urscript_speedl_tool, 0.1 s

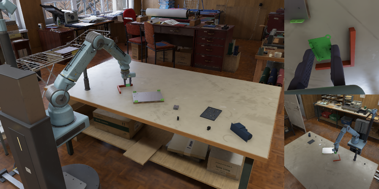R -142 700 1617, 0 100 0, -96 0 -29, 31. Base. Camera 1543, -1 44 90, 100 2 0

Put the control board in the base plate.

speedl(in_tool([0.168, -0.089, 0.049, -0.03, 0.03, 0.43]), a=5)
rq_move(180)
set_base([0.000, 0.000, 0.00])
